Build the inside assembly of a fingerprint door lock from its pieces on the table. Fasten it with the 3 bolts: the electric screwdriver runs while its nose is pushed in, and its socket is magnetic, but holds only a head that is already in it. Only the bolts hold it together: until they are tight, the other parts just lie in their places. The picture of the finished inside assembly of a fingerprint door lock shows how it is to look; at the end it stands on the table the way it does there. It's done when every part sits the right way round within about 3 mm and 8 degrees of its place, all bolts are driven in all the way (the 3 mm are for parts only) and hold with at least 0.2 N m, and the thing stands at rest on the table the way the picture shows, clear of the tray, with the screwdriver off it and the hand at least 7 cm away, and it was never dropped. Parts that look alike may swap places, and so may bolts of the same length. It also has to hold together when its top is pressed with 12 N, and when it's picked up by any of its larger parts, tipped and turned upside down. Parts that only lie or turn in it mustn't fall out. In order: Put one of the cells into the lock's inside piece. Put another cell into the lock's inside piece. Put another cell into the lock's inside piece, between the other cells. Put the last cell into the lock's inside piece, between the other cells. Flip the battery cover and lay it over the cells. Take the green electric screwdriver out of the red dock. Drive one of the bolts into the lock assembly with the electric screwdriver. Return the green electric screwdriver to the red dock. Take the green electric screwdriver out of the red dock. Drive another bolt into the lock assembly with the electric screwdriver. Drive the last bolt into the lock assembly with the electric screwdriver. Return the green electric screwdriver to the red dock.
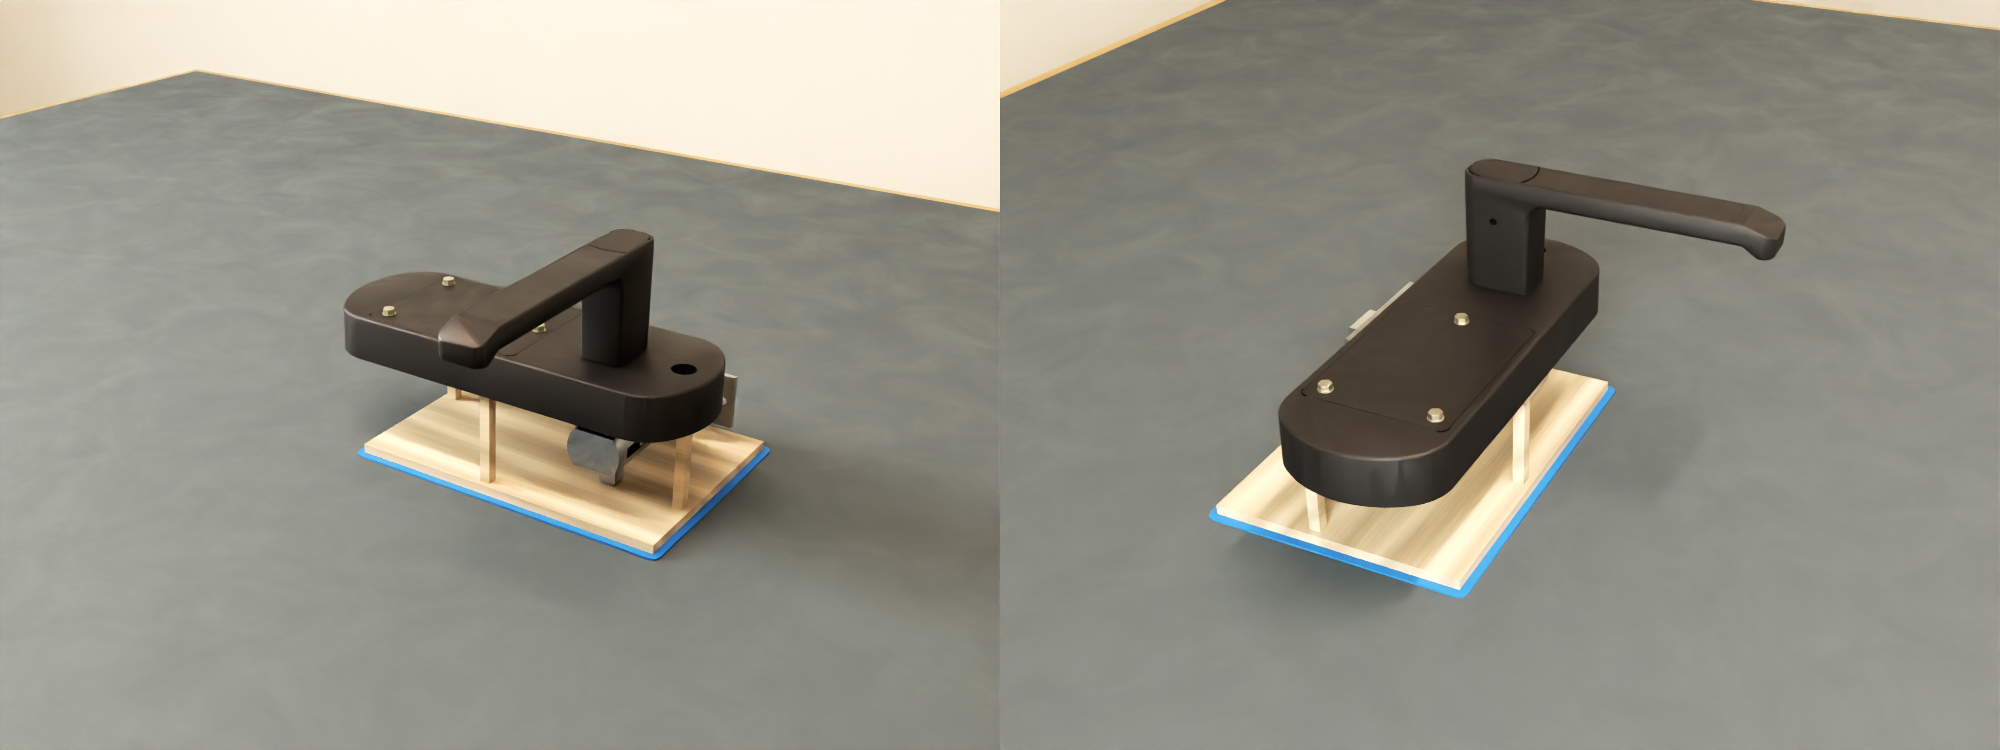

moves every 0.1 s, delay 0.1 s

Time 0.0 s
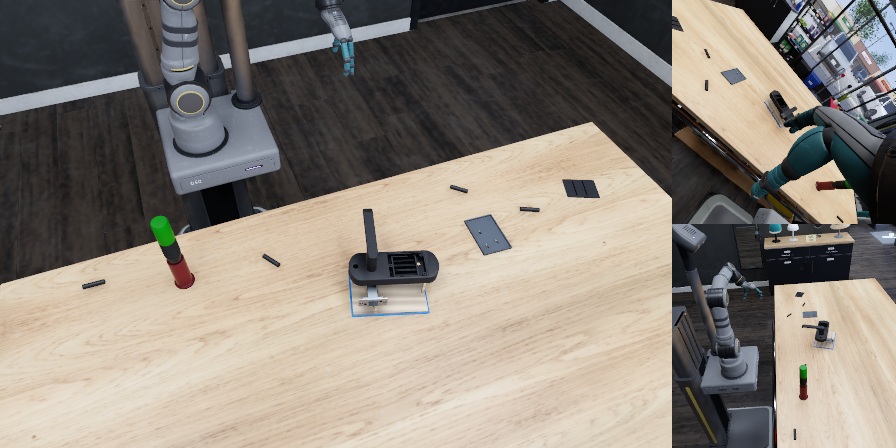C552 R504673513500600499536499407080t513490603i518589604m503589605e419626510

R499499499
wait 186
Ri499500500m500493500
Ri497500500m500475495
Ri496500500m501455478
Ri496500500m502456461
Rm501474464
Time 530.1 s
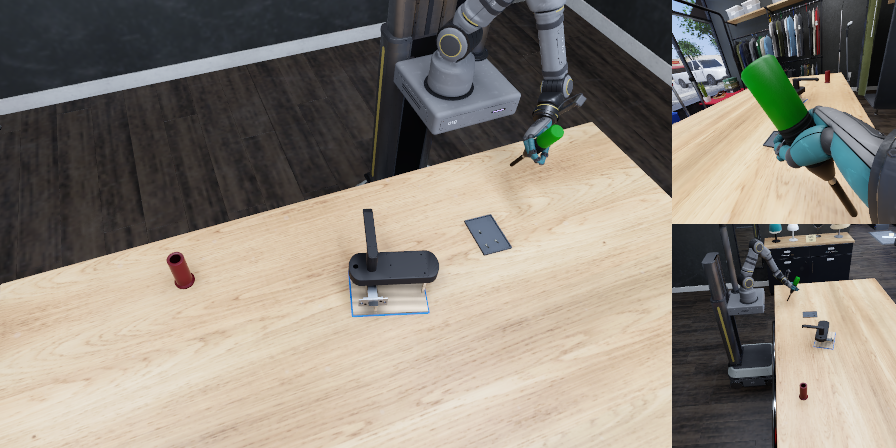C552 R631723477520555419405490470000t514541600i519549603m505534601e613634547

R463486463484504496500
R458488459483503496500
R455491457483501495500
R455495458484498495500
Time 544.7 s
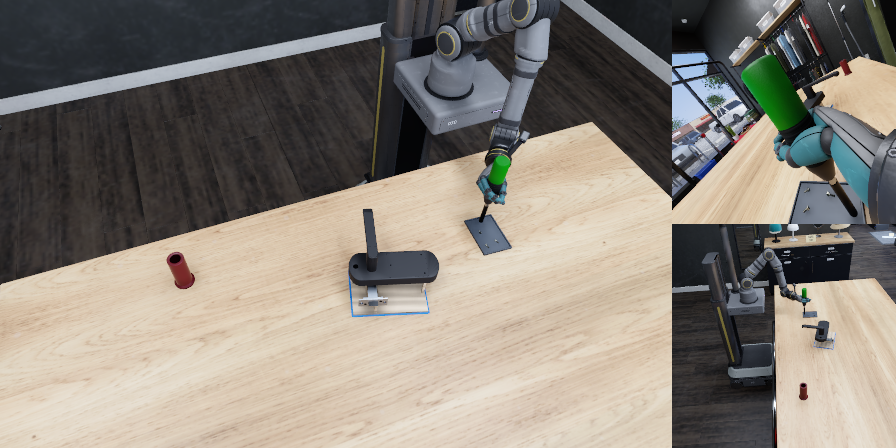C552 R600725446528516405404494471000t514542600i519549603m505534601e615648526

R499500503504500501500
R500500502504500501500
R500500501503500501500
R499500501502500501500
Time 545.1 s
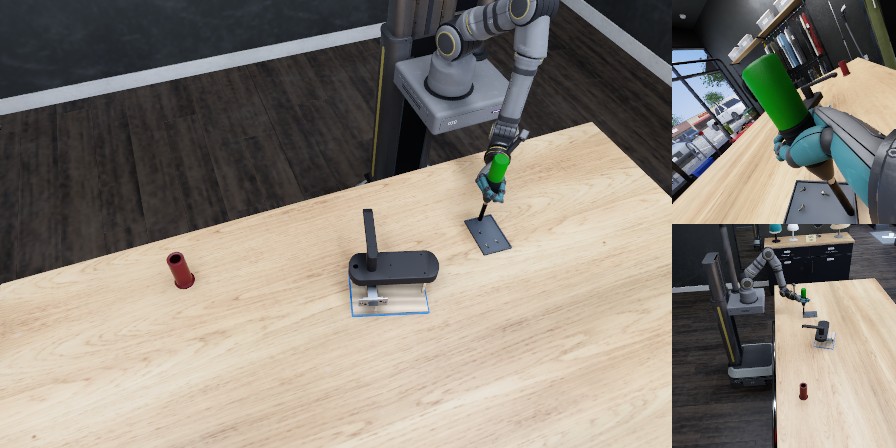C552 R600725447527519406405494471000t514542600i519549603m505534601e614646527

R499499500
hold
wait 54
R499499500501501500500
R498499500501504500500
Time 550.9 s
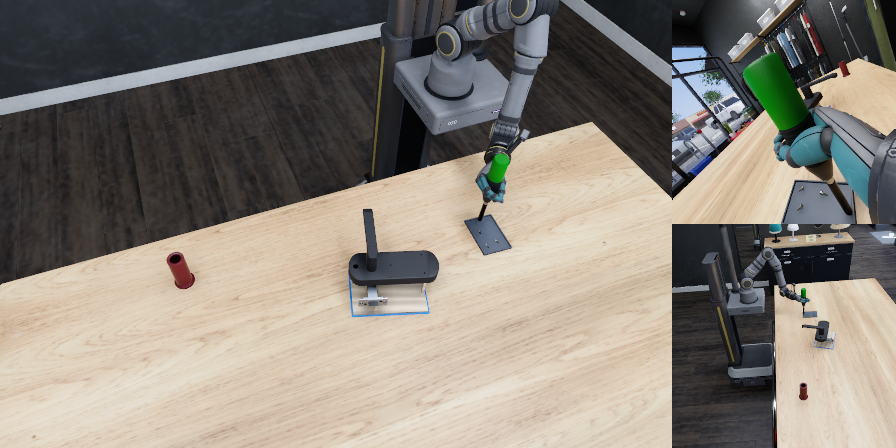C552 R600725447527520406405493471000t514542600i519549603m505534601e614646527

R498499500501508501500
R497500500501511501500
R497500499501512501500
R496499499500511501500
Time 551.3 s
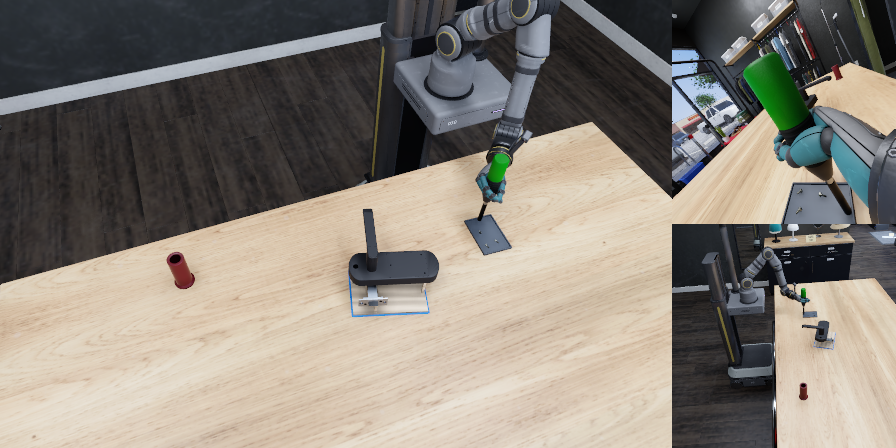C552 R599725447520521404403493478000t514542600i519549603m505534601e615647527

R497499499500509500500
hold
R499499500501502500500
hold
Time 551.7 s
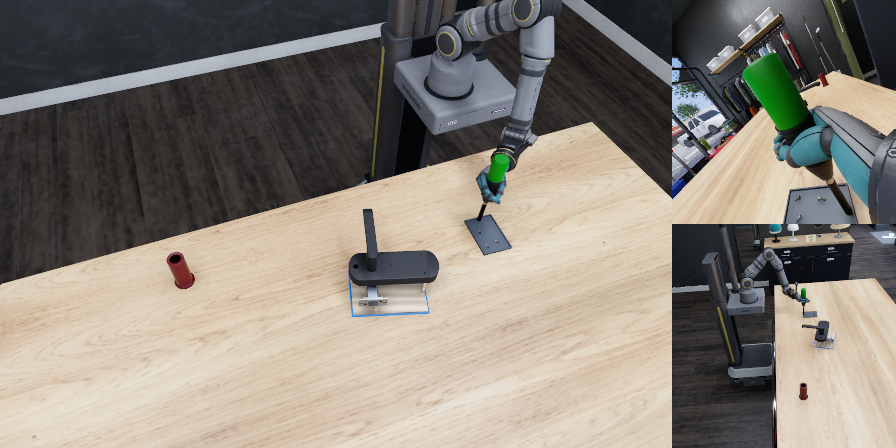C552 R598726447509520402401493489000t514542600i519549603m505534601e617648527

hold
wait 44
R499499500501502500500
R498499500501505500500
R497499500501509501500
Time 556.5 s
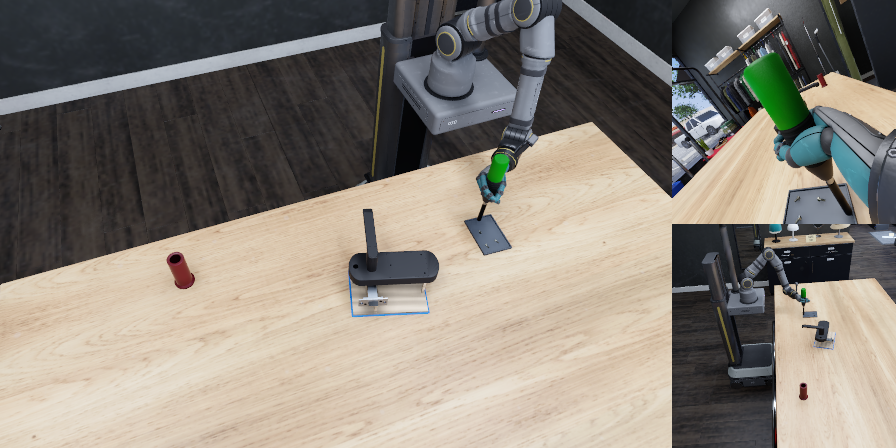C552 R598725447508521402401493491000t514542600i519549603m505534601e617648527

R496499500501512501500
R496499500500512501500
R497499500500511500500
R498499499500507500500
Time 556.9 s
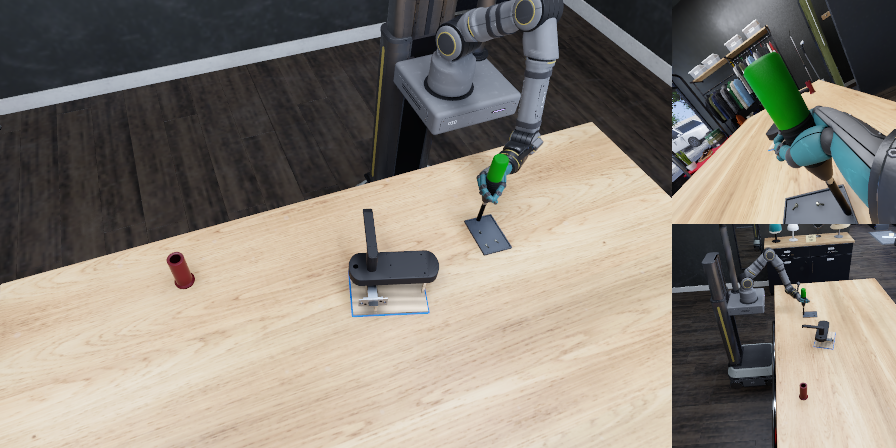C552 R596725447495520402400492504000t514542600i519549603m505534601e618649526

R498499500501504500500
hold
R499499500
hold
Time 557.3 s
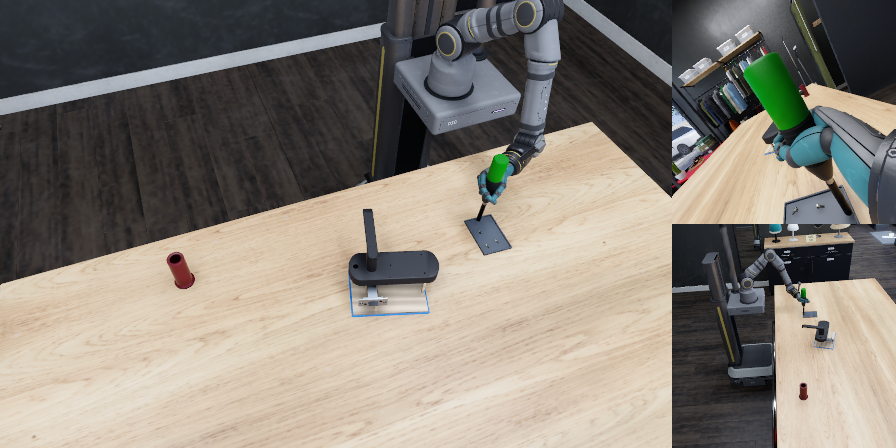C552 R596725447490520403401492509000t514542600i519549603m505534601e618650526

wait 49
R499499500501503500500
R498499501501506500500
R497499501501510500500
R496499501501512501500
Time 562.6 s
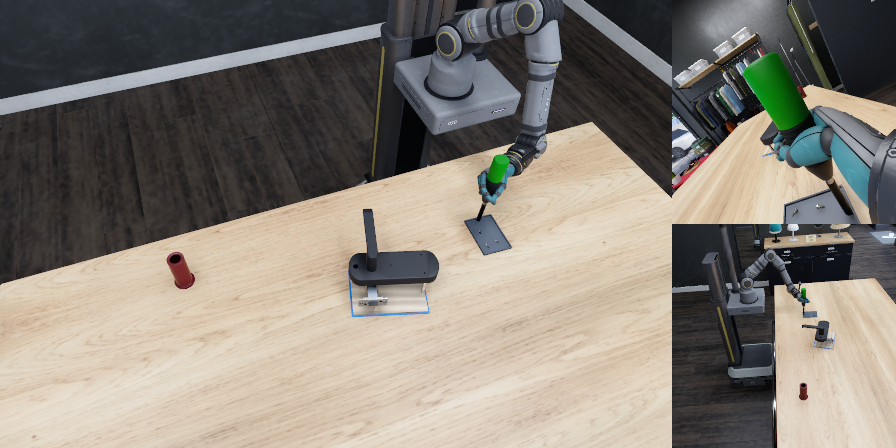C552 R595725447486520403401492513000t514542600i519549603m505534601e618651525

R496499500500512501500
R496499500500510501500
R498499500500506500500
R499499500501503500500
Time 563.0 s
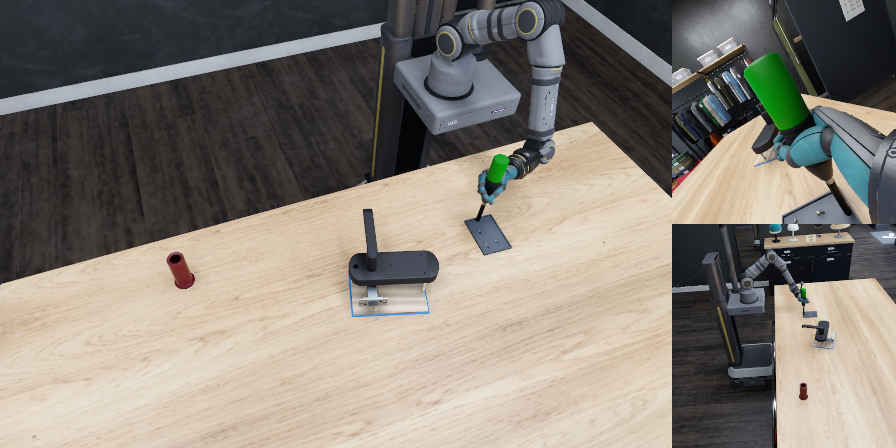C552 R594725447473520406404491526000t514542600i519549603m505534601e619653524

hold
hold
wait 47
R499499501501501500500
R498499501501504500500
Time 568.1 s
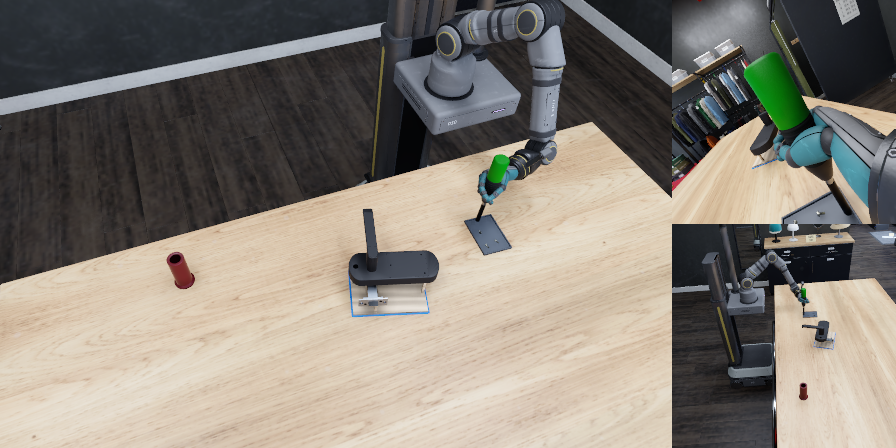C552 R594725447471520406404491527000t514542600i519549603m505534601e619654523

R497499501501508500500
R496499501501511500500
R496499501501512500500
R496499501501511500500
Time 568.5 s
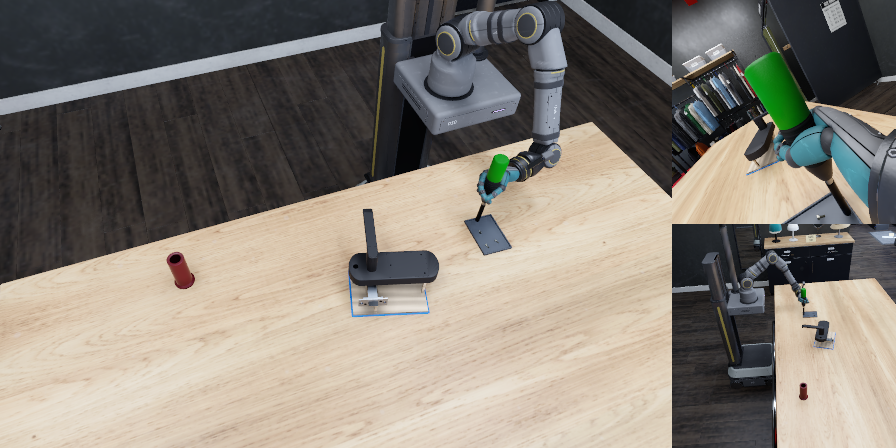C552 R592725447463520409407490536000t514542600i519549603m505534601e619655522

R497499501501509500500
hold
hold
hold
